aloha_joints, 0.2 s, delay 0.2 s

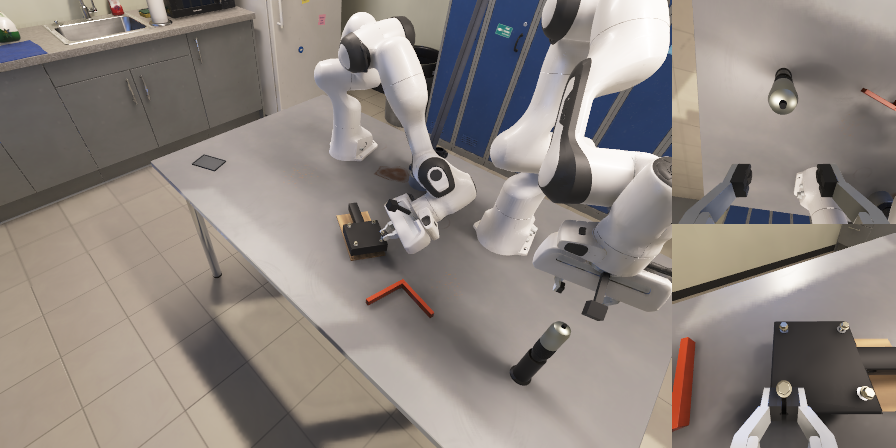R joints 54 42 19 105 -71 79 -33, 389 134 84, 72 -44 -54, -53 -85 0, 4. L joints -40 -18 4 146 2 52 -22, 405 603 282, 0 0 -100, 25 -97 0, 56. Camera 1023 556 841, -51 -51 -69, -72 69 2
[-0.692, -0.318, 0.075, 2.550, 0.032, 0.906, -0.383, 0.70, 0.950, 0.728, 0.324, 1.824, -1.232, 1.371, -0.580, 0.05]

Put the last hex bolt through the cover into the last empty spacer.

[-0.692, -0.318, 0.075, 2.550, 0.032, 0.906, -0.383, 0.70, 0.951, 0.734, 0.322, 1.822, -1.234, 1.369, -0.577, 0.00]
